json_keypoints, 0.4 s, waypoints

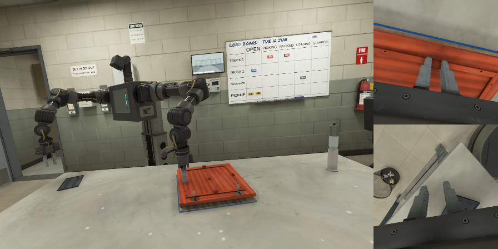R 591 -77 100, 0 1 -100, -100 -10 0, 28. L 232 675 55, 0 -1 -100, -68 -73 0, 17. Base. Camera 757 1213 428, -72 -67 -16, -67 74 -9
{"right": {"points": [590.9, -78.0, 220.4, 614.4, -75.0, 100.4, 566.9, -79.7, 100.4]}, "left": {"points": [231.3, 676.1, 174.6, 219.2, 661.8, 54.6, 244.1, 688.8, 54.5]}, "base": [0.0, 0.0, 0.000]}

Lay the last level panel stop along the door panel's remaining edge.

{"right": {"points": [590.7, -78.5, 220.5, 614.2, -75.4, 100.5, 566.7, -80.1, 100.5]}, "left": {"points": [232.5, 677.6, 173.1, 225.8, 669.2, 53.1, 239.3, 683.9, 53.0]}}
